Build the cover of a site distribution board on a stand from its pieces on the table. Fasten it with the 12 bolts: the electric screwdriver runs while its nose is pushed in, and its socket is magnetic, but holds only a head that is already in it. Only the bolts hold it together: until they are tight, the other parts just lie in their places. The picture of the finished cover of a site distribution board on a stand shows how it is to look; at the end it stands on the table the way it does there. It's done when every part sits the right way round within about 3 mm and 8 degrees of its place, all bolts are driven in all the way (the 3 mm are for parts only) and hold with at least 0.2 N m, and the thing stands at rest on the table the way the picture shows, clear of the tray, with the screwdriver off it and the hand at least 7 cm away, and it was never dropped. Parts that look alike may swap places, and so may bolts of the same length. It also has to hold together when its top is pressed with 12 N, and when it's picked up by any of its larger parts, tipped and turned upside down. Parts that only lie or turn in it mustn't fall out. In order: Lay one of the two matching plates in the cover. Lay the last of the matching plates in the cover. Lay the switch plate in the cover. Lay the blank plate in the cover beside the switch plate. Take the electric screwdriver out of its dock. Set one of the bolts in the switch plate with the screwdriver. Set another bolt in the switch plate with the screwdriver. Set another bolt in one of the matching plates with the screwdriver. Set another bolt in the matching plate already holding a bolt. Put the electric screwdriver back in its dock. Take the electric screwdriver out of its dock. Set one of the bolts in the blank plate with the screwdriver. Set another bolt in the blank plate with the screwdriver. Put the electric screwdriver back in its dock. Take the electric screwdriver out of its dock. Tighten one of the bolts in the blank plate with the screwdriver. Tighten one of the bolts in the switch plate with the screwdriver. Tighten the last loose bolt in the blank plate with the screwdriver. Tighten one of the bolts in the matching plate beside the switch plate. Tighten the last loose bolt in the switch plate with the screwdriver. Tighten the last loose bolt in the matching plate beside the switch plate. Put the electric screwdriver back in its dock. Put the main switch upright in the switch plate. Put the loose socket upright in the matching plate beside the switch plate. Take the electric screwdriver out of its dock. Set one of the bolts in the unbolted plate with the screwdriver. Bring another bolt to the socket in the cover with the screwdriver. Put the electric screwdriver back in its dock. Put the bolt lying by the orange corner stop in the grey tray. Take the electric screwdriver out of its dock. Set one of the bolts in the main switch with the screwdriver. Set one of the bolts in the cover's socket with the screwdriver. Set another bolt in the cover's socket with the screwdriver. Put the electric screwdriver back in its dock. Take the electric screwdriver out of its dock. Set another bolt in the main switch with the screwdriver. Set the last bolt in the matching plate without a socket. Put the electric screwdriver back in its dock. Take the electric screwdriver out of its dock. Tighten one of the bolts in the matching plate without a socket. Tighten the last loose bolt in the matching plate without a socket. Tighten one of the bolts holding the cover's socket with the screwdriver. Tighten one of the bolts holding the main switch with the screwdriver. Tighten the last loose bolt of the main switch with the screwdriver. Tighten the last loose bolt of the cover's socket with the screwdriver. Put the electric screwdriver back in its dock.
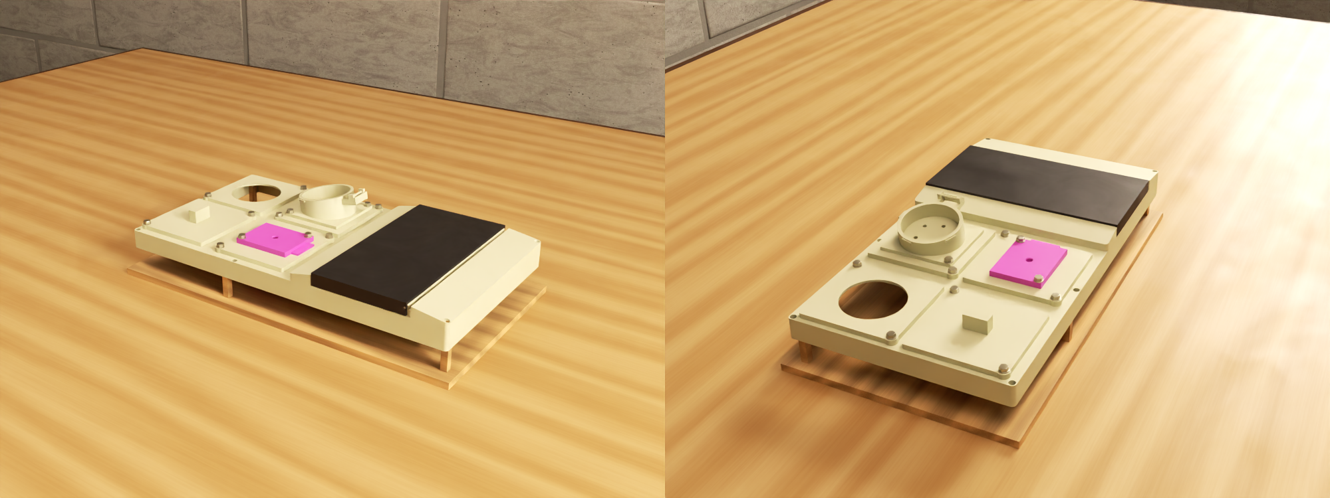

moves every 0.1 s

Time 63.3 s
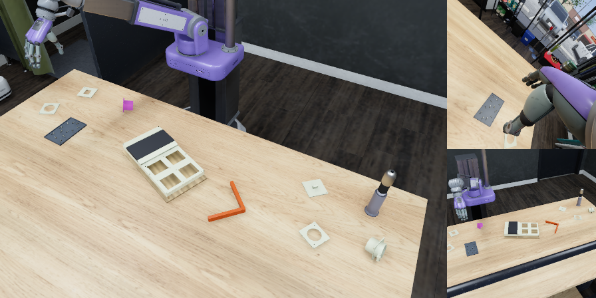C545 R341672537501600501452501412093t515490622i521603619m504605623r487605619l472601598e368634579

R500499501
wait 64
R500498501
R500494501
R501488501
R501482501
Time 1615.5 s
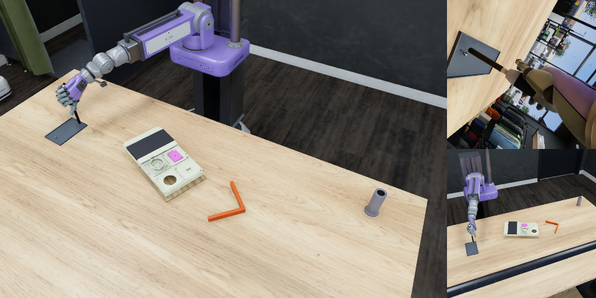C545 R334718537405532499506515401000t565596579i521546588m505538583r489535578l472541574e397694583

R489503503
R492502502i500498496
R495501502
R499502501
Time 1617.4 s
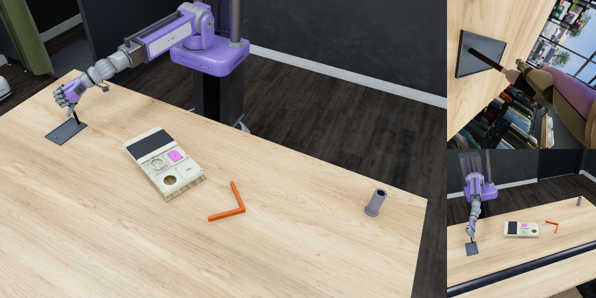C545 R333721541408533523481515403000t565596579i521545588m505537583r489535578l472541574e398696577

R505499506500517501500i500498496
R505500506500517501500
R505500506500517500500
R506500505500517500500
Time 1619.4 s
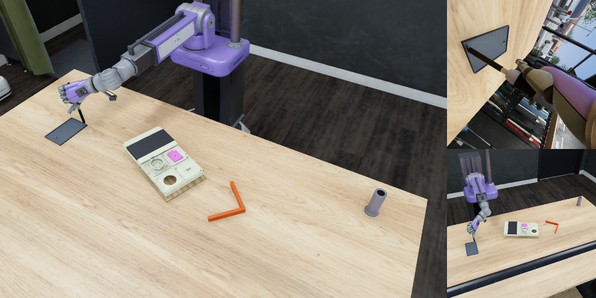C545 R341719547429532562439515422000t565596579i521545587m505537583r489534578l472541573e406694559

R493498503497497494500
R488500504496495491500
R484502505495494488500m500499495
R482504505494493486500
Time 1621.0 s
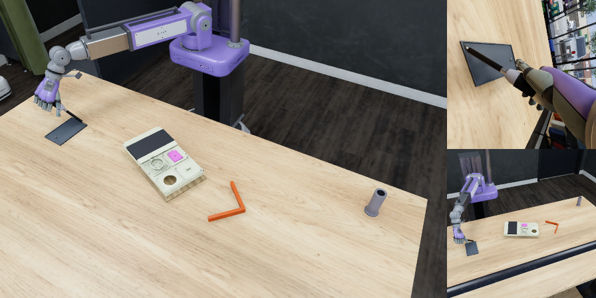C545 R317738546462591515490512401000t565596579i521545587m505537582r489534578l472541573e358687581

R490518497493493486500
R491518496494492486500
R492517496494493487500
R494512497496495491500
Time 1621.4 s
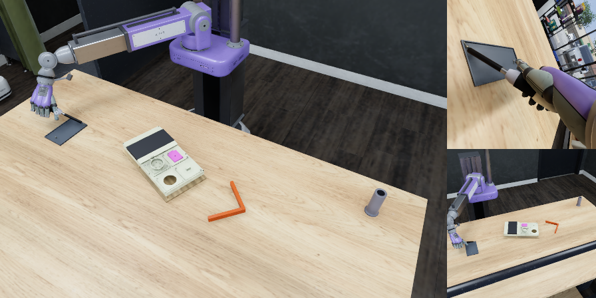C545 R314746544478598504502504400000t565596579i521545587m505537582r489534578l472541573e344694583

R497507499497497494500
hold
R501499500
hold
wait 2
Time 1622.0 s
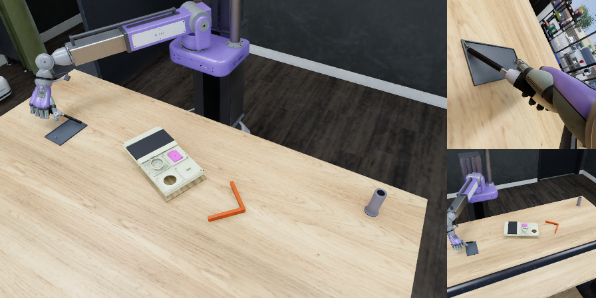C545 R313747543482598502503502400000t565596579i521545587m505537582r489534578l472541573e340696583

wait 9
R501500500
R502501500500501499500
R503501500
R503501500500500500500
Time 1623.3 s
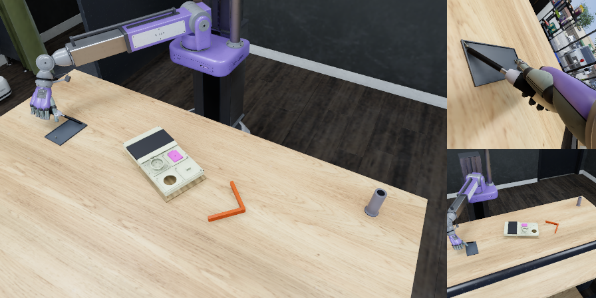C545 R314748543483598502503502400000t565596579i521545587m505537582r489534578l472541573e340697583

R504500500
R504499500i500498496
R504499500
R503501502500501500500r500499496
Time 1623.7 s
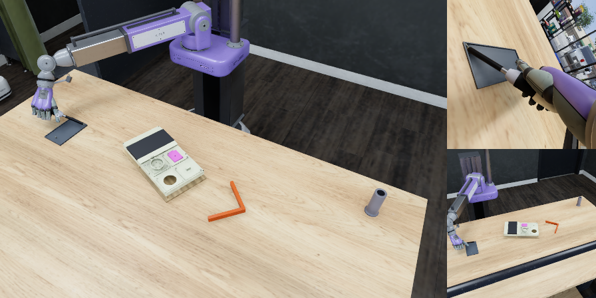C545 R315749543483599502502502400000t565596579i521544587m505537582r489534578l472541573e341697583

R502503506500504498500
R502506510500507497500
R503509512499509496500m500499495
R504511512499509495500
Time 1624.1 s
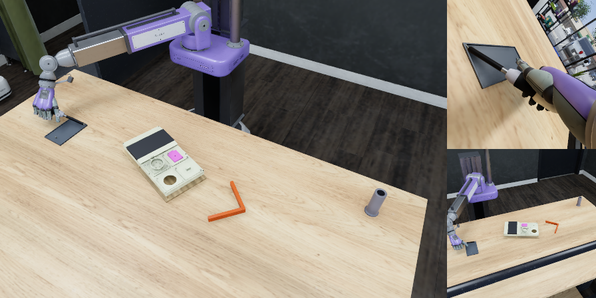C545 R316751546489599502493502400000t565596578i521544587m505537582r489534578l472541573e342699586

R504512509499507494500
R504511506499504495500
R504508502499501497500
R503506500500500499500i500498496
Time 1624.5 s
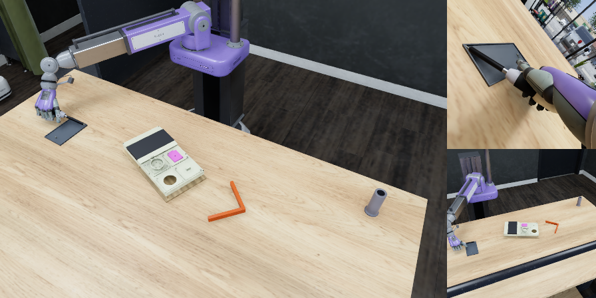C545 R317755548499600500485500401000t565597578i521544587m505536582r489534578l472541573e340703588

R503504500500499500500m500499495
R503503501500499500500
R503503500500499500500
R503503500r500499496
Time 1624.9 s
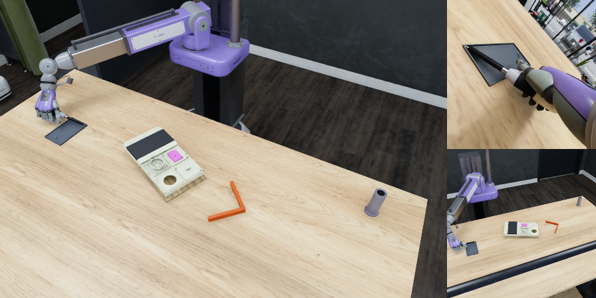C545 R317757548503600499485500401000t564597578i521544587m505536582r489534578l472541574e338704589

hold
R502500500
hold
hold
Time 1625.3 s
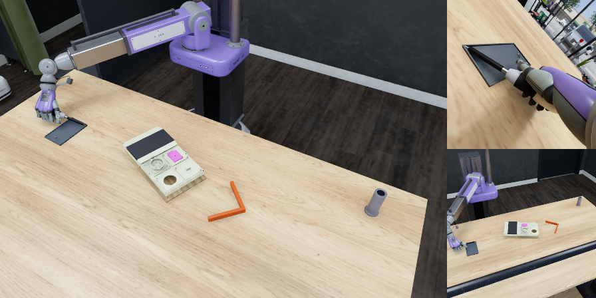C545 R317757548503600499485500401000t565597578i521544587m505536582r489534578l472541574e338705589

hold
hold
hold
R501496500501500503500r500499495
R500492500501500504500
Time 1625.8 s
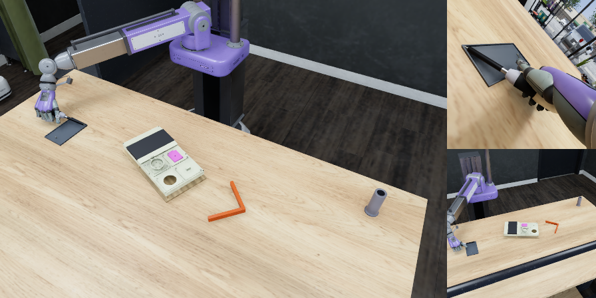C545 R317756548502600500485500401000t565596579i521544587m505536582r489534577l472541574e338704588

R500490500502499506500
R499489500502499506500
R497488498501499505500
R495487497501498505500
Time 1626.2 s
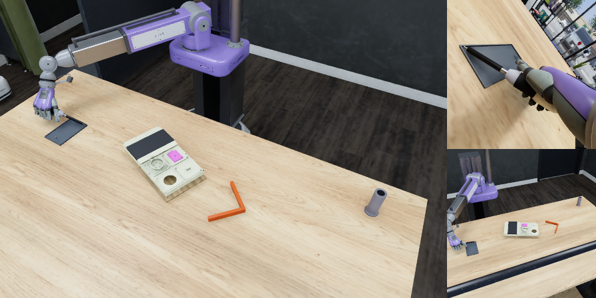C545 R315752547495600502486501401000t565596579i521544587m505536582r489533577l472541573e340700587

R493483496502496508500
R493478496502494510500
R495478497502495509500
R497484499501497506500
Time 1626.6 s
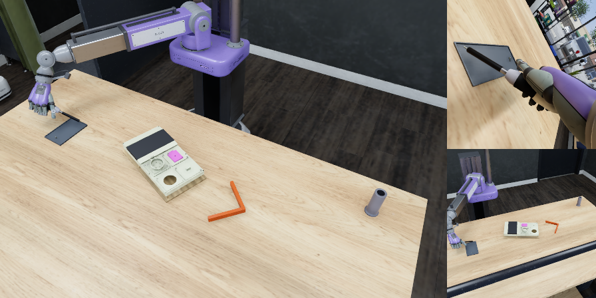C545 R312744546482598504493503400000t565596579i521544587m505536582r489533577l472541573e341694585

hold
R500496500500499501500
hold
hold
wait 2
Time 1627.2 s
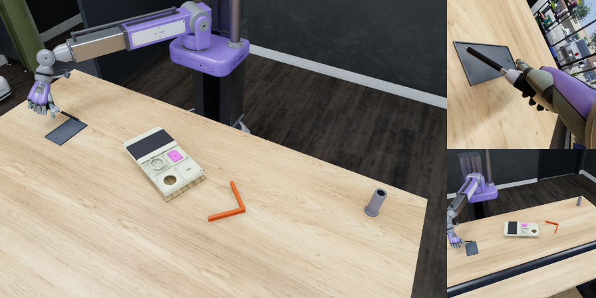C545 R312743545480598504494503400000t565596579i521544587m505536582r489533577l472541573e342692585

hold
hold
hold
hold
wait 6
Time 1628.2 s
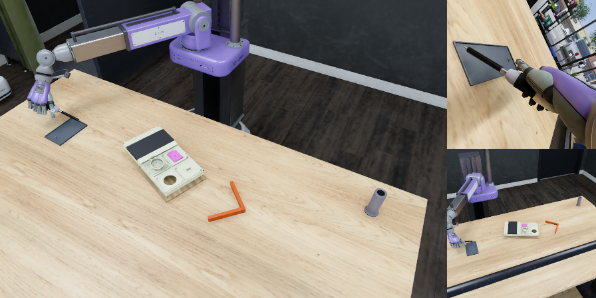C545 R312743545480598504494503400000t565596579i521544587m505536582r489533577l472541573e342692585

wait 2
R501497501
R501494501
R503490498
R508485492499498501500
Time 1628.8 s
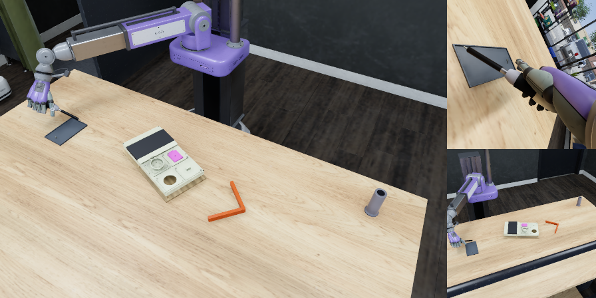C545 R313741545480598504494503400000t565596579i521544587m505536582r489533577l472541573e342691584

R513481486499495503500
R519477479498492504500
R524474473498491506500
R530475468497489507500
